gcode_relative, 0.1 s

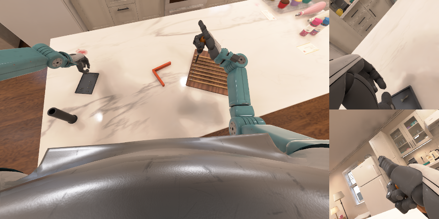R 559 -134 221, -3 100 -8, 91 6 42, 0, tips 67 94 79, 22 37 62, 5 34 56. L 619 408 41, 1 0 -100, -100 -5 -1, 2, tips 18 -34 106, 18 -59 108, 6 -44 74. Base. Head -4 68. Camera 136 -4 549, 37 -3 -93, -7 -100 0

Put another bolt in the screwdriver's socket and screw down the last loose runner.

T2 G91 G1 X-2.0 Y-3.9 Z-6.6 A0.4 B-1.9 C0.5 S1.5
